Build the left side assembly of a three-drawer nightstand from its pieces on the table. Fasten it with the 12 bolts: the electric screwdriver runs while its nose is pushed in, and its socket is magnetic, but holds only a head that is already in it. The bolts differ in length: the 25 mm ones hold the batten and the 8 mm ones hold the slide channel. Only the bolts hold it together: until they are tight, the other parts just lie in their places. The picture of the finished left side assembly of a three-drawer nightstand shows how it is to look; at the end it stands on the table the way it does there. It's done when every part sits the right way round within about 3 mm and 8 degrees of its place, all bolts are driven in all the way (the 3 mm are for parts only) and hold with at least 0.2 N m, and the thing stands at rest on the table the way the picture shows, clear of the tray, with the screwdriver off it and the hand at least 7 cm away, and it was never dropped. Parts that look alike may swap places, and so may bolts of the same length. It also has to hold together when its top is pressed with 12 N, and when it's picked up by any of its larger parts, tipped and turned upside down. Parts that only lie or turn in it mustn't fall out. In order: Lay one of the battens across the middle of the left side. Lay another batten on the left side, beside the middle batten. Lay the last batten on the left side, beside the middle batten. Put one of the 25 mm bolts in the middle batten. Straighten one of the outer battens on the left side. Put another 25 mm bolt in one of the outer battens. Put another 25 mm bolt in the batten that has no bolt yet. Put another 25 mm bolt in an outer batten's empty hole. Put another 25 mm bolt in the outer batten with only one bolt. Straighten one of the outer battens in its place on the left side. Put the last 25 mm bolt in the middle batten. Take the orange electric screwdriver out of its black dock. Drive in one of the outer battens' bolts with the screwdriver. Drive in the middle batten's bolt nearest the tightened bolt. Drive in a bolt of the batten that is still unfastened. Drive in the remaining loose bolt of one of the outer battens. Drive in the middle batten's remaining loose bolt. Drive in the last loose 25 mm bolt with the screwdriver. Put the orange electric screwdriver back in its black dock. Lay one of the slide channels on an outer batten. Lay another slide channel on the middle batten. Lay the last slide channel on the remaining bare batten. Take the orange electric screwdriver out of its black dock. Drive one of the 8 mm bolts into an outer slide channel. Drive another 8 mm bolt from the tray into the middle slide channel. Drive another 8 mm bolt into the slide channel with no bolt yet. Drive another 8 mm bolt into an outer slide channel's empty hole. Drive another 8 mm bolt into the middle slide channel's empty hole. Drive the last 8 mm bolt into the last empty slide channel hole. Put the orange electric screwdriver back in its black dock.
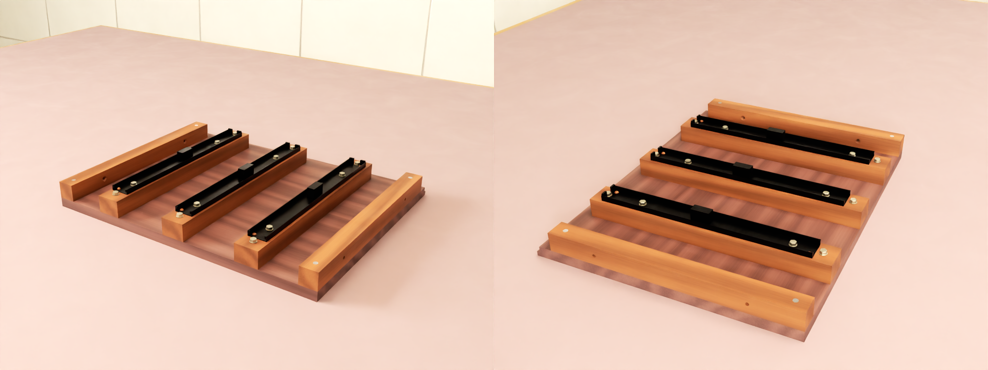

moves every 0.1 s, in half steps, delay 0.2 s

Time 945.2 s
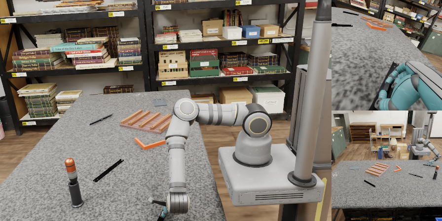C522 R484687462458588521537495593007t515525591i515554592m505537562e507596484

Rt500504498i501493497m500500497
hold
Rt501506498i501494498m500500497
Rm500500497
hold
Rm500500497
Rt500505498
Rm500500498
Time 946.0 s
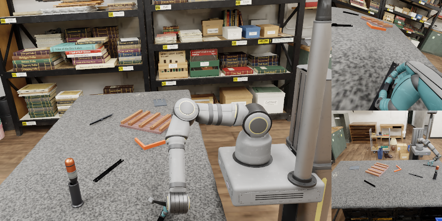C522 R484687462458588521537495593007t515525590i515551591m505537556e507596484

Ri501495498m500500498
hold
Rm500501498
hold
hold
Rt500504498
hold
hold
hold
hold
Ri500496498
hold
hold
Ri501495498
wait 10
R498496502
R498492502
R498478502t501504498
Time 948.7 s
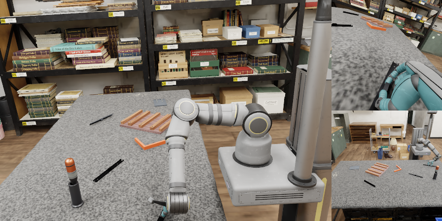C522 R484687462458588521537495593007t515525590i515551592m505538552e507596484

R498462500
R496440502
R495422509
R484420522500502500500
